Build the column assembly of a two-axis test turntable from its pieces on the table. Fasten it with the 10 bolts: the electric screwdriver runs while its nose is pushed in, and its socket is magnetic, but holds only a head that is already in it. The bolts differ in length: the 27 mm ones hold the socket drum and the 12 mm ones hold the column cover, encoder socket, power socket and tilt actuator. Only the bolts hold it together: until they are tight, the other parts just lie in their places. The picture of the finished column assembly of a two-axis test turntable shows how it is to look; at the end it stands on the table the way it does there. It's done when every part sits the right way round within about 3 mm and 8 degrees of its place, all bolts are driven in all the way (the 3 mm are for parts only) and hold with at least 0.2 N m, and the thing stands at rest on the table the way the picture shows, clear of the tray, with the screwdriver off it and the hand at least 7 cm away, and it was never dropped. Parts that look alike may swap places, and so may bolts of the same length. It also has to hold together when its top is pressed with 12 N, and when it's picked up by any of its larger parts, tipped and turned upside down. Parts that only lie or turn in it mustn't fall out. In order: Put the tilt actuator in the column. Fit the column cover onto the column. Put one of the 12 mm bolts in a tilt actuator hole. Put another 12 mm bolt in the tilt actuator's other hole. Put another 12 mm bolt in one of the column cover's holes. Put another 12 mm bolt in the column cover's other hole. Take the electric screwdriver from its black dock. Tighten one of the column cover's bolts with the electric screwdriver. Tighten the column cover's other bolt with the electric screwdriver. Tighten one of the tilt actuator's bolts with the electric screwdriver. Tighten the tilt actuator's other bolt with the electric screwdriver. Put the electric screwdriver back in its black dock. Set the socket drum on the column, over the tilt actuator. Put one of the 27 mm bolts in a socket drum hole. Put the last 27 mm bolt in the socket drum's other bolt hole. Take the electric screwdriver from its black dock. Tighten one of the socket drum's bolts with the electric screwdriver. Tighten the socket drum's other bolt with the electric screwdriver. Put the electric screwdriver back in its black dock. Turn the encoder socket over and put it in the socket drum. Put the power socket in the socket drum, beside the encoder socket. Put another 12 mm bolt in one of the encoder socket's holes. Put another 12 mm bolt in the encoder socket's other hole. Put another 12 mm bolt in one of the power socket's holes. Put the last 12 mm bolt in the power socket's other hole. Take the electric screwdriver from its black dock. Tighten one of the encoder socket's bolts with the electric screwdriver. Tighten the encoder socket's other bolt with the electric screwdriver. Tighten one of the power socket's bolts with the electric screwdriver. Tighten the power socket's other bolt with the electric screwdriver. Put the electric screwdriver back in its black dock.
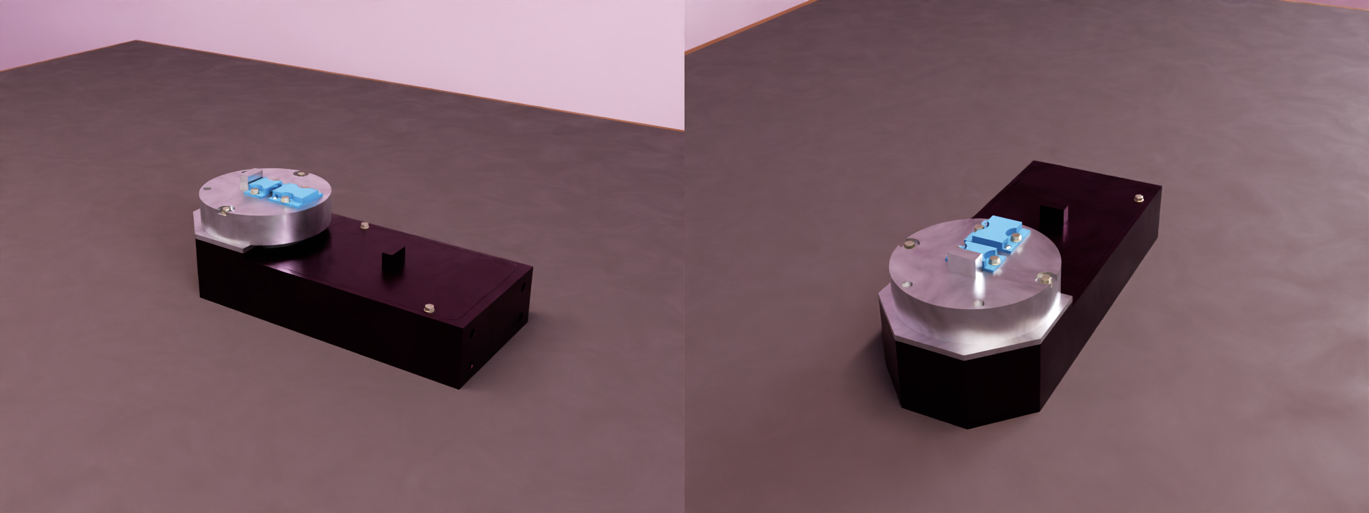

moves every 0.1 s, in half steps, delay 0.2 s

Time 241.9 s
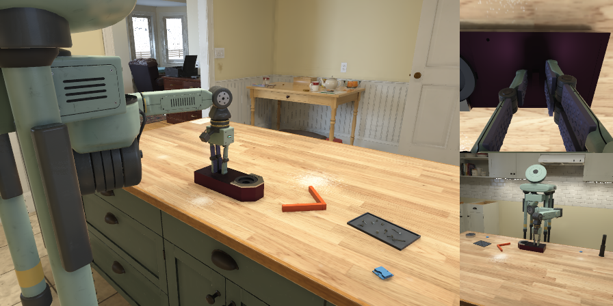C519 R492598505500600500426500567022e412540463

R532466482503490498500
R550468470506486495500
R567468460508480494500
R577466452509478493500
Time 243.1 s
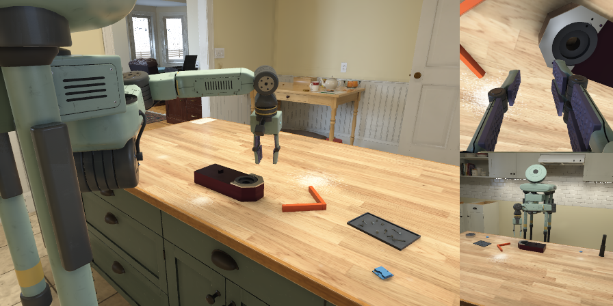C519 R532581481507598520405500532040e435527467

R585498443515474496500
R585498446513476497500
R586500445513476497500
R588502443513474497500
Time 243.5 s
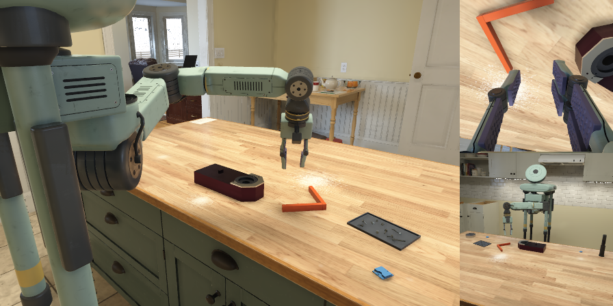C519 R552580468503595532401500512040e461522465

R589508442514474499500
R586518445513474500500e618514453
R585526446513476500500
R586534448513476500500
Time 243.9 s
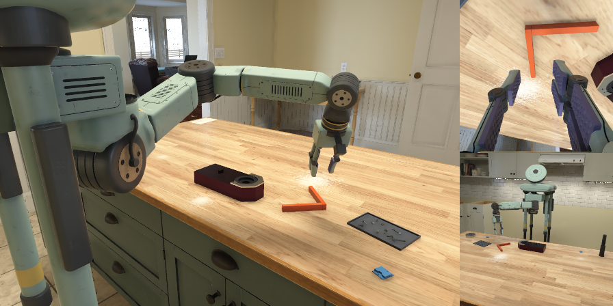C519 R571582456497591541400500493040e486522457

R584538449514478502500
R580544450514478502500
R578546451511478501500
R578546454511478501500
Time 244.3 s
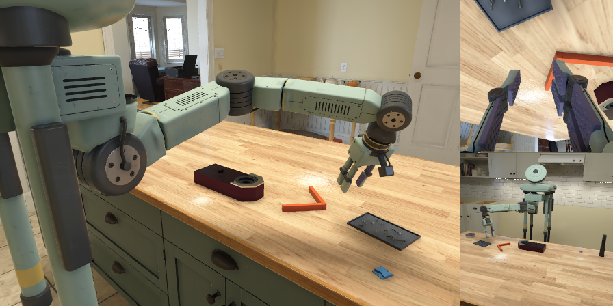C519 R588590446487587548403499475040e509528441

R569540458511482501500
R554536465510486503500
R539528475507490502500
R526518485504494499500
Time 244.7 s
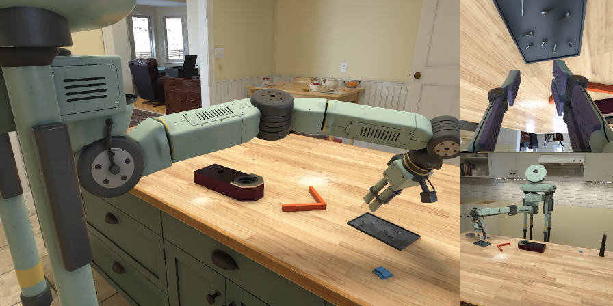C519 R602598437478583551408499461040e527538419

R515510493502498499500
R509506498502498499500
R506504498
hold
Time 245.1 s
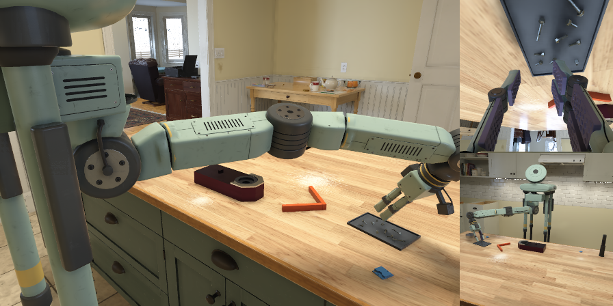C519 R606601434476582552409500458040e531542410

hold
hold
hold
hold
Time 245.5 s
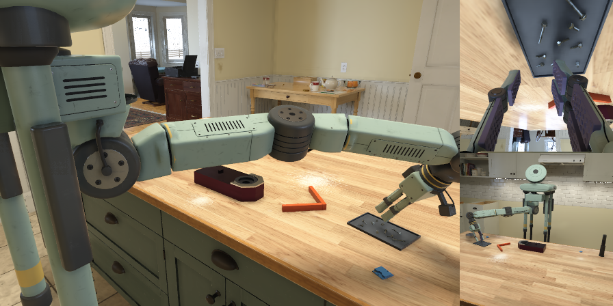C519 R606601434476582552409500458040e531542409

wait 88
R499502498
R502508496
R502514493
R502518493
R500516497
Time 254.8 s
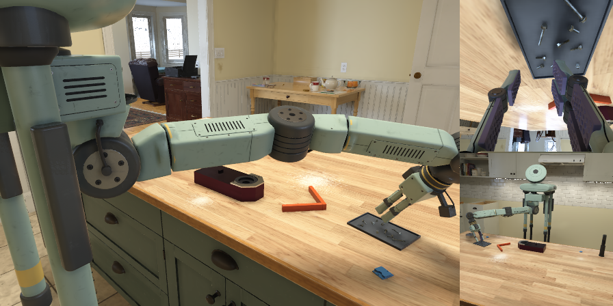C519 R607602433476582552409500458040e531543409

R499512498
R500508500
R501506502
R500504500
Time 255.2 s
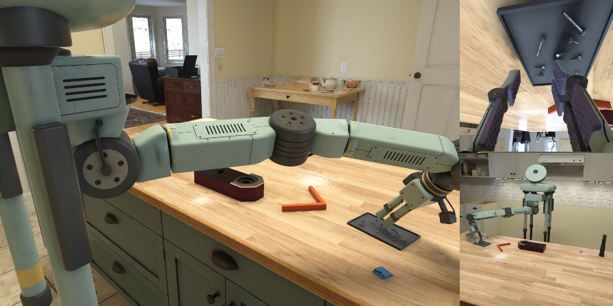C519 R607605433476582552409500458040e532545408

R500502497
R500502497
R502502496
hold
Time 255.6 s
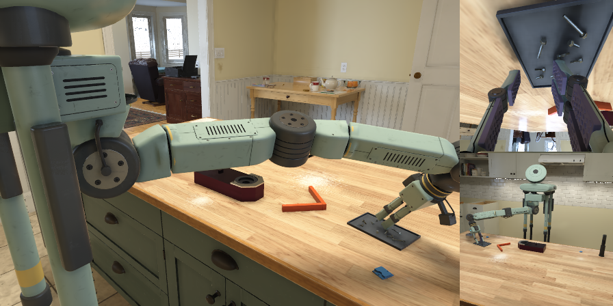C519 R607606432476582552409500458040e532545408

R502500496
R501500494
R501500494
R501500494
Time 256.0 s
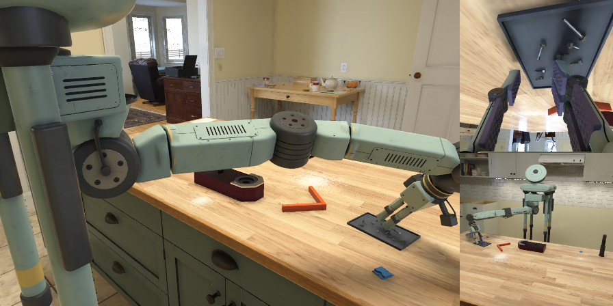C519 R607606432476582552409500458040e532545407

R502500496
R502500496
R503500498
R503500498
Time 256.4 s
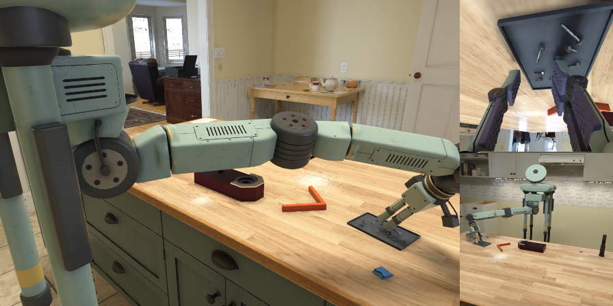C519 R607606431476582552409500458040e533545406

R502500496
R502500496
R502500496
R500498497
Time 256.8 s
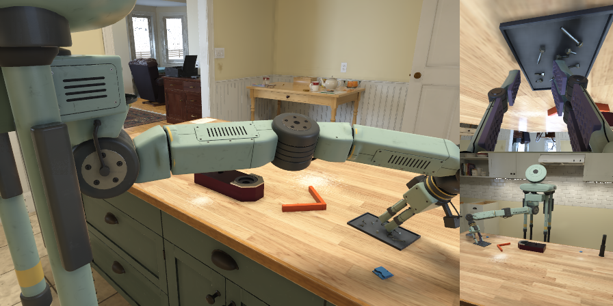C519 R608606430476582552409500458040e533546405

R499496498
R498492501
R498486501
R498484501
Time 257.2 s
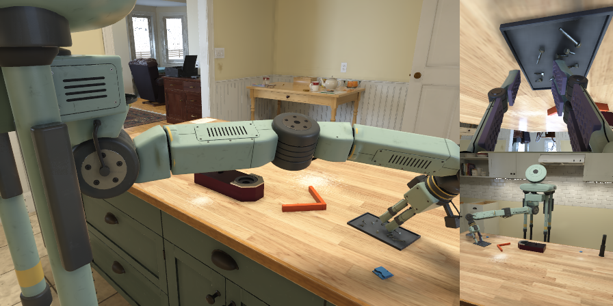C519 R608606430476582552409500458040e533545404

hold
hold
R501500502
hold
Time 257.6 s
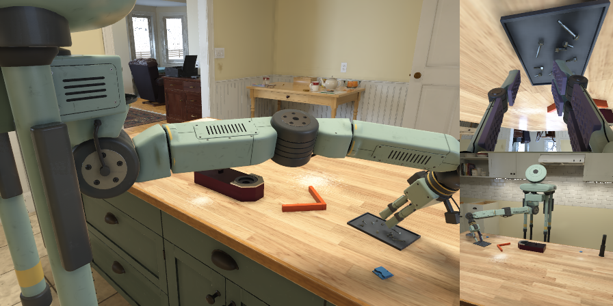C519 R608603430476582552409500458040e533544405

hold
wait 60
R500492500493496498500
R498484501488494494500
R497484505479488489500
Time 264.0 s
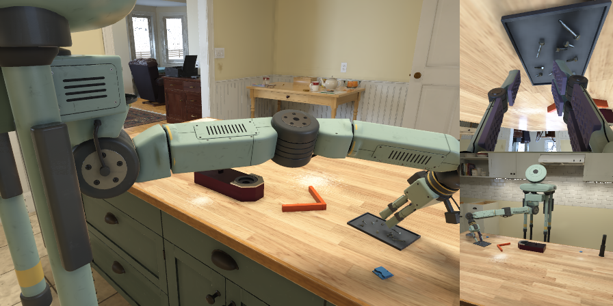C519 R608603430476582552409500458040e533544405

R497490505469482484500
R493494508461476477500
R492496509458472472500
R490496510461462470500
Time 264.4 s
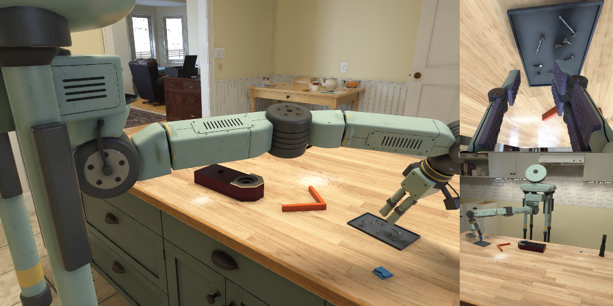C519 R607600430479590538413500450040e530541412

R492496509466454470500
R492498506476444476500
R494500505485438484500
R496502501491436492500
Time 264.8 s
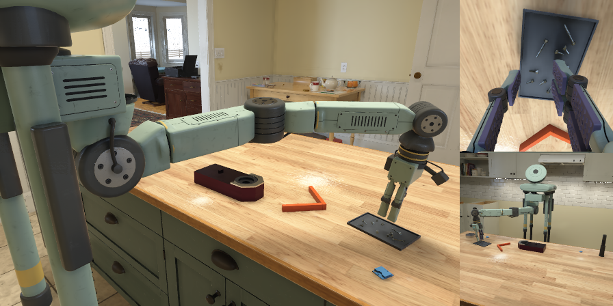C519 R605599433495600506433501426040e517540435

R497502502498436497500
R497502502500434500500
R497500500500434500500
R497500500500434500500
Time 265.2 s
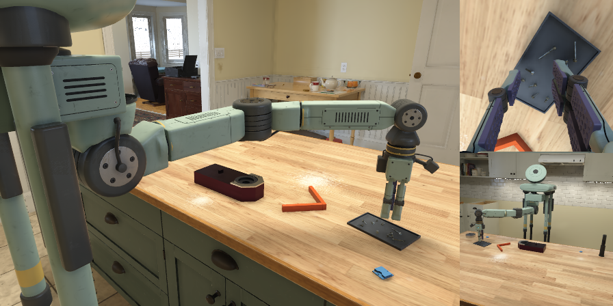C519 R605600433500600500474500404040e514541439

R497500500500436500500e497506502
R497500500500434500500
R496500501500434500500
R494498502500436500500
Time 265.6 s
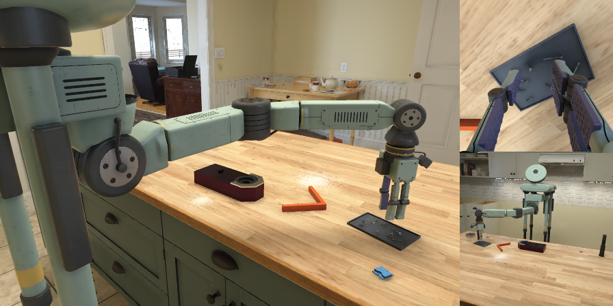C519 R604600433500600500515500401040e514541439

R494502502500442500500
R494504502500448500500
R494504502500458500500
R496504501500472500500
